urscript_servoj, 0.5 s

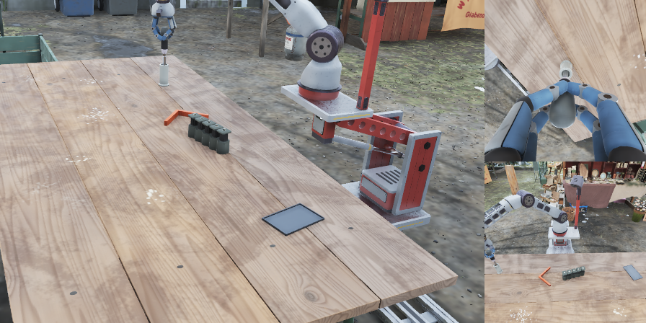R joints 47 47 63 -5 70 -15, 756 -532 976, -7 -6 -100, 86 -50 -3, 0, tips 22 -2 141, 18 8 142, -18 7 143, -18 -13 146. Torso joints 380. Base. Camera 1535 1700 1544, -43 -79 -44, -89 44 7
servoj([0.8241, 0.8235, 1.0987, -0.0944, 1.2232, -0.2681])
rq_move(255)
set_thumb([0.022, -0.002, 0.141])
set_index([0.018, 0.008, 0.142])
set_middle([-0.018, 0.007, 0.143])
set_ring([-0.018, -0.013, 0.146])
set_torso([0.380])
set_base([0.000, 0.000, 0.0000])

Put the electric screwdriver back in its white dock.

servoj([0.8244, 0.8623, 1.1512, -0.0974, 1.1305, -0.2594])
set_thumb([0.018, 0.017, 0.128])
set_index([0.018, -0.029, 0.118])
set_middle([-0.018, -0.029, 0.117])
set_ring([-0.018, 0.033, 0.112])
